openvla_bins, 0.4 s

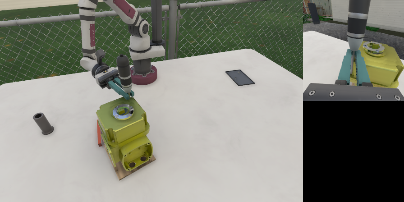R -77 -22 572, 70 55 -45, -71 52 -48, 10. Camera 561, -4 -76 -65

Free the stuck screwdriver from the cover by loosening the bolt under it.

129 127 128 126 93 99 0
